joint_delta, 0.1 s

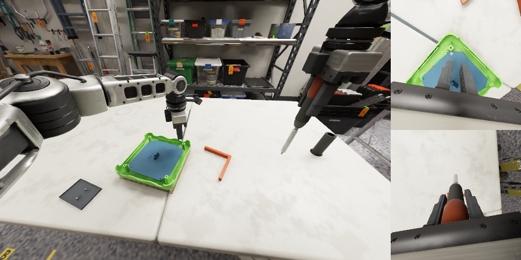R joints 137 63 -111 104 115 -105 147, 380 -312 324, 0 -1 -100, -96 29 0, 35. L joints 96 5 -103 58 102 -83 150, 539 13 132, 0 0 -100, -99 -14 0, 17. Torso joints 349. Base. Head -6 38. Camera 126 -9 474, 78 -8 -62, -10 -99 0

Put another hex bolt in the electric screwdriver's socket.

R490479505488504508493466 L503526501528496501516500 B500500501 E500500
